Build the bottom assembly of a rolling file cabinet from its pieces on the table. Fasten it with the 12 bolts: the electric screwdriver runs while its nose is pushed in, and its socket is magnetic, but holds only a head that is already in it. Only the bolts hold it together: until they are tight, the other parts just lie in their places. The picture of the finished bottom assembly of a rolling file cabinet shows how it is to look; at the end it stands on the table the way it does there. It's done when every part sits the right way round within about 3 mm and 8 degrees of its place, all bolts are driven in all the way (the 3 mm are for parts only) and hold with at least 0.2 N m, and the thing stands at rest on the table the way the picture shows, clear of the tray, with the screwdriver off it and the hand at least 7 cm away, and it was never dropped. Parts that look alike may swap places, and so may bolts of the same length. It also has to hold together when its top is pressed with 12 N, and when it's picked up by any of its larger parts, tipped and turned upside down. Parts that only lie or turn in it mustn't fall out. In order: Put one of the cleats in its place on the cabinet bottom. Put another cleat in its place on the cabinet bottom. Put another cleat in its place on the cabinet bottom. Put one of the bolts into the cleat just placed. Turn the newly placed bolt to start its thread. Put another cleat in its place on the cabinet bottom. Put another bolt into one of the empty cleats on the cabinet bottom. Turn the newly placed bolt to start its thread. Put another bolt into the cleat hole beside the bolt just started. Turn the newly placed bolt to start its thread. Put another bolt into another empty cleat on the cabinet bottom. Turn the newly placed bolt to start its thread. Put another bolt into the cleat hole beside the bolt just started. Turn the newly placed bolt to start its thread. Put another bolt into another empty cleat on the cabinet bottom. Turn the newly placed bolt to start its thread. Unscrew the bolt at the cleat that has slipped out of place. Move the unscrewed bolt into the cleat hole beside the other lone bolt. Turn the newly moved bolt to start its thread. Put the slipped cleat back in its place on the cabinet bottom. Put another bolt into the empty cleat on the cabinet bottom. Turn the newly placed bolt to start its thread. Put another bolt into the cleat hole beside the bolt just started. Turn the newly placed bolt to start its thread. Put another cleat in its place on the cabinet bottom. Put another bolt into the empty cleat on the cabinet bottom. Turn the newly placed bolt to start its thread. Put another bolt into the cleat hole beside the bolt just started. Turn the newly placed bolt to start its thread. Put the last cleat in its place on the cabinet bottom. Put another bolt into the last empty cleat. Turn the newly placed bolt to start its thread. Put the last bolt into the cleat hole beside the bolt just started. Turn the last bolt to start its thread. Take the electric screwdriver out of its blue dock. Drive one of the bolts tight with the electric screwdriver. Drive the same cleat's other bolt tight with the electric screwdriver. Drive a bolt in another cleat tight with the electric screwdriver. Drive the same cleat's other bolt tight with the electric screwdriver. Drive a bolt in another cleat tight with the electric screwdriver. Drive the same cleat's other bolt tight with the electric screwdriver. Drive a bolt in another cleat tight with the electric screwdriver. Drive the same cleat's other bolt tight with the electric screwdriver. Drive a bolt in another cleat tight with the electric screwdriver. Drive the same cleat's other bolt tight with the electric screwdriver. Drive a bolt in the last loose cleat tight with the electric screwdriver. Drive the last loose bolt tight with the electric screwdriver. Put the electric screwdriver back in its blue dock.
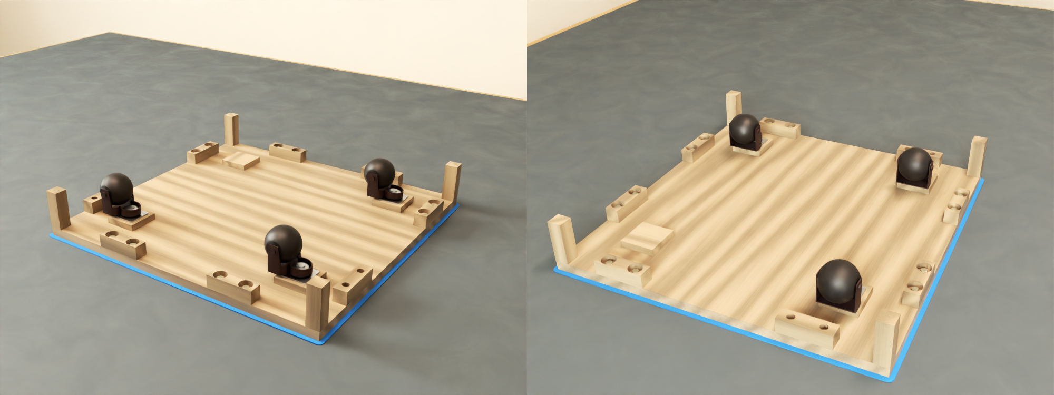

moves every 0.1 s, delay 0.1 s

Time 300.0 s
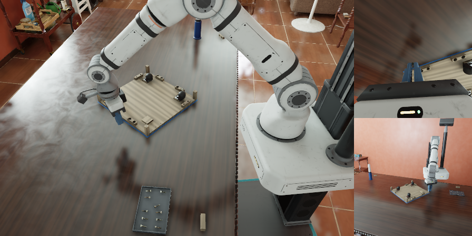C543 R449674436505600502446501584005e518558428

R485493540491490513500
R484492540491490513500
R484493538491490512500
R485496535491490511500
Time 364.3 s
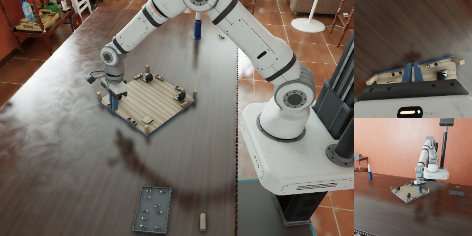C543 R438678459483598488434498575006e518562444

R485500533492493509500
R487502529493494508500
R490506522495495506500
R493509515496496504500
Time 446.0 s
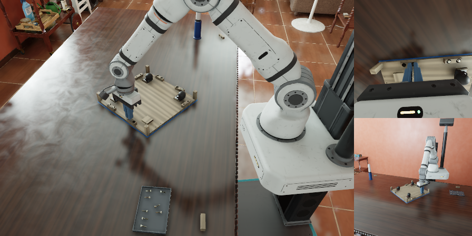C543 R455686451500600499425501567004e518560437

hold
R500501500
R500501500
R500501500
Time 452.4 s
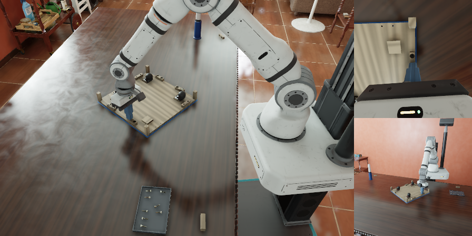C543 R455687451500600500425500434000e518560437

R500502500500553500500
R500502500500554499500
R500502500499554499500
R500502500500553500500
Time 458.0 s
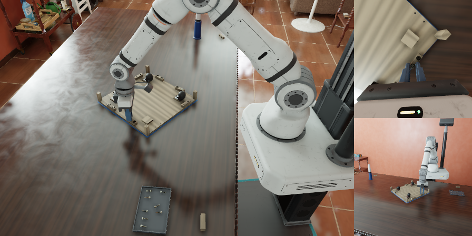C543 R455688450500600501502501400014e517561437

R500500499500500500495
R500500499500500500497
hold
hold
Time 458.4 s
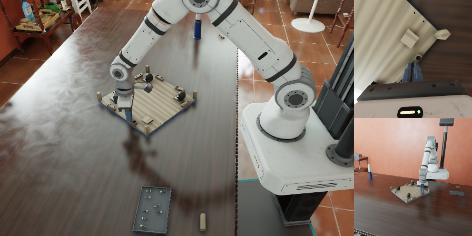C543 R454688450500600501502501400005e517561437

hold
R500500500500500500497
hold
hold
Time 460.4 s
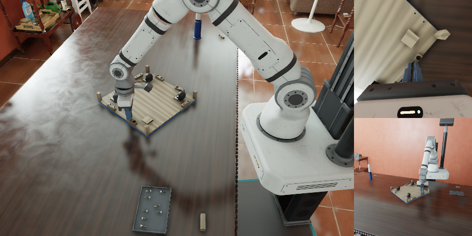C543 R455687450500600501502501400005e518560437

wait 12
R500501500
R500502500500500500515
R500501500500500500508
hold
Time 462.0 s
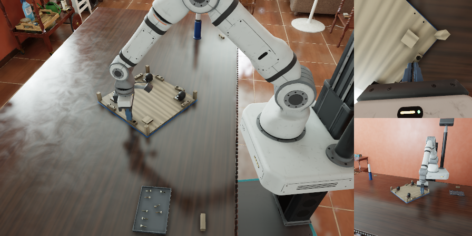C543 R455688450500600501502501400010e517561437

hold
hold
hold
hold
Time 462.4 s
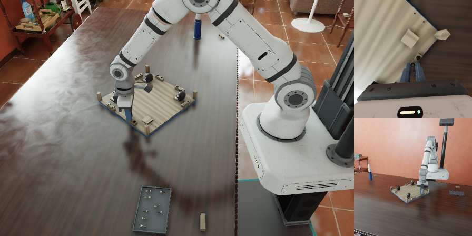C543 R455687450500600501502501400013e518561437

hold
hold
hold
hold
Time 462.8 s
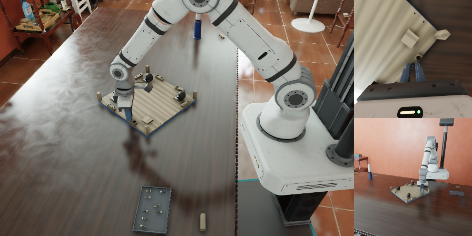C543 R455687450500600501502501400013e518561437

hold
hold
hold
hold
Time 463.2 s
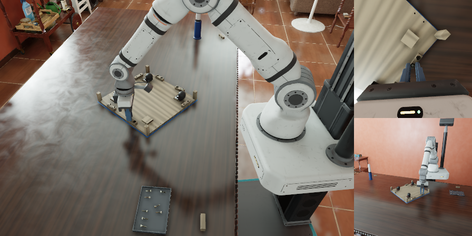C543 R455687450500600501502501400013e518561437

hold
R500499500500500500503
R500498500500498500500
R500496500500496500500
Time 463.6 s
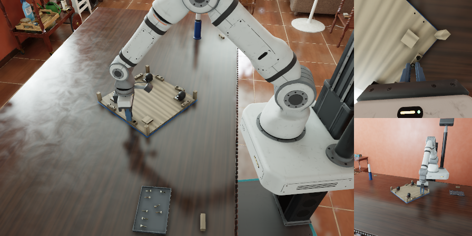C543 R455687450500600501502501400016e518560437

R500497500500494500500
R500498500500491500500
R500498500500488500500
R500498500500487500500
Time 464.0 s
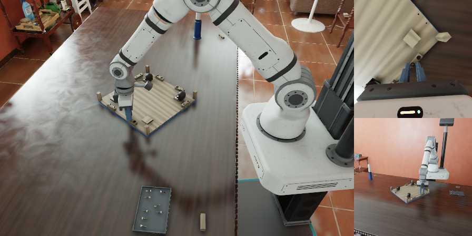C543 R455686450500600501511501401016e518560437

R500498500500486500500
R500499500500486500500
R500499500500488500500
R500499500500490500500
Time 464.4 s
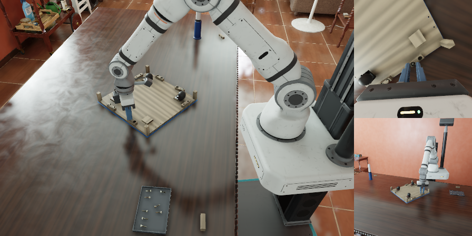C543 R454686450500600501533501406016e518560436

R500499500500492500500
R501499500500493500500
R501499500500495500500
R500500501500490500500
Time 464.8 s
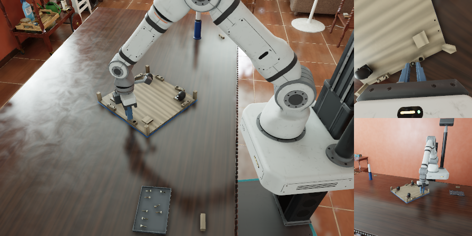C543 R455685450499600501543501410016e519559436

R500500501500472500500
R500500500500456500500
R500500500500450500500
R500500500500449500500
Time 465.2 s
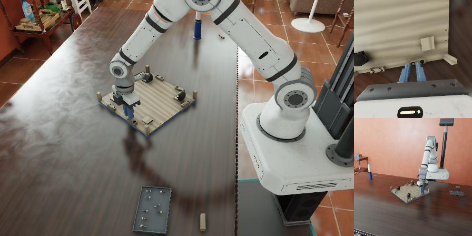C543 R455685450499600501573501432016e519559436

R500500500500449500500
R501500500500449500500
R501499500500449500500
R500499500500449499500
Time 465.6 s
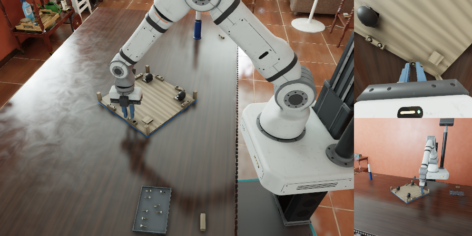C543 R455685450499600500600501501016e519559437

R500500500500449499500
R500500499500449500500
R500500500500449500500
R500499500500449500500
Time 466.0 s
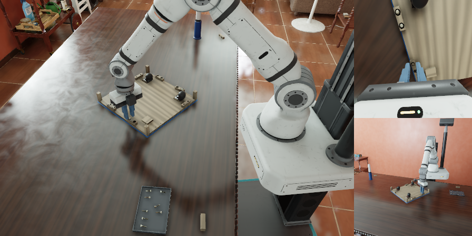C543 R455685450499600500572501569016e519559437

R500500500500449500500
R500500500500449500500
R500500500500449500500
R500499500500457500500
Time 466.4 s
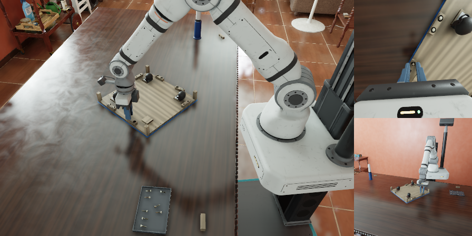C543 R455685450499600499505501600016e519559437

R501499500500476500500
hold
R500500500
hold
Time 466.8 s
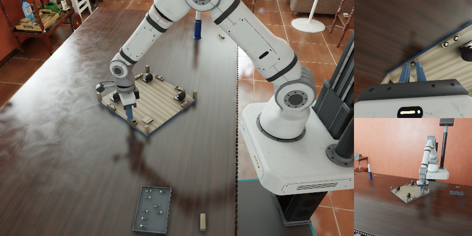C543 R456685450500600499465500594016e519559437

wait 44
R500500500500500500494
R501501501
R501502502500500500494
R501503501500500500497
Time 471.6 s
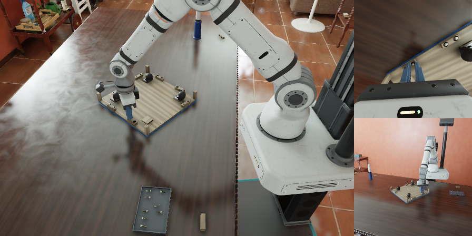C543 R456685451500600499466500594008e519559437

hold
R500502500500500500497
hold
R501502500
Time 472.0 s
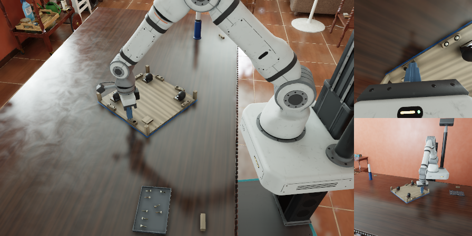C543 R456686451500600499466500594000e518560437

hold
R500501500
R499501500
R500501500
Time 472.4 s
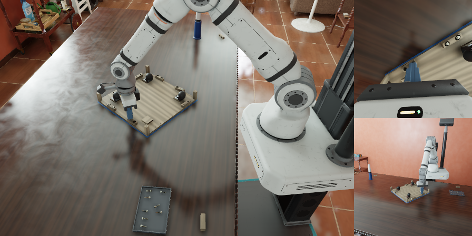C543 R456687451500600499466500594000e518560437

R500501500
R500502500
hold
R501500500
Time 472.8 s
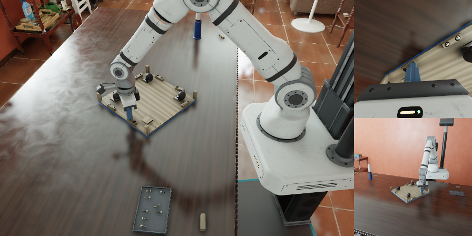C543 R456687451499600499466500594000e518560437

hold
R500500500
hold
hold
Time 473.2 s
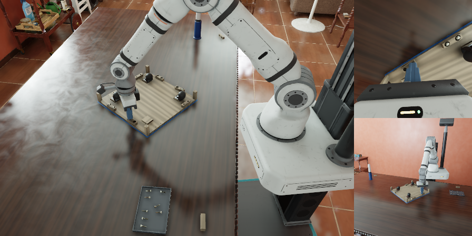C543 R456687451500600499466500594000e518560437

hold
hold
hold
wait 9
R500501500
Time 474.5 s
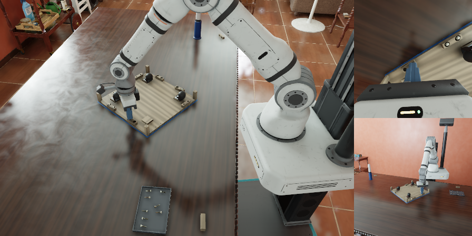C543 R456687451500600499466500594000e518560437

hold
R500502499
R499502498500496499500
R499502498500478499500
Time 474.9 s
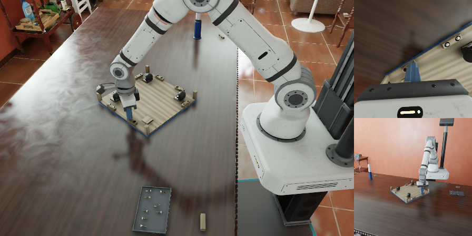C543 R455687450500600499464500593000e518561437

R500502499500459500500
R501502500500449500500
R501502501500447500500
R500503500500447500500
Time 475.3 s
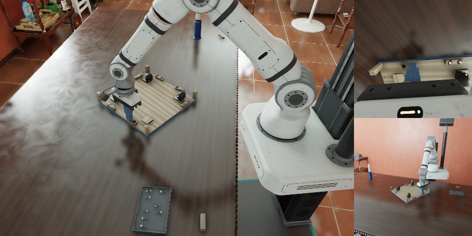C543 R455687451500600500413500550000e518561437

R500503500500447500500
R501503500500446500500
R501503500500446500500
R501503500500447500500
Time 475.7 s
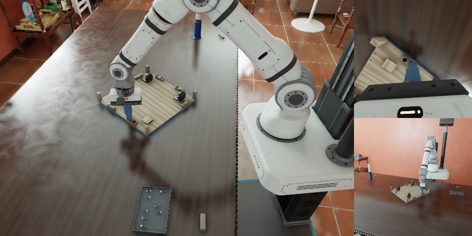C543 R455687451500600500401500484000e518561437

R501503500500447499500
R501503500500446499500
R500503500500450500500
R500503500500468500500
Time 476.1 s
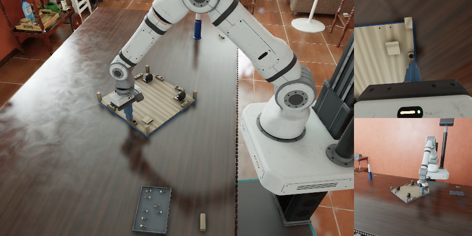C543 R454687450500600501448500415000e518561437

R501503500500491500500
R501503500500519500500
R501503501500541500500
R500503501500551500500
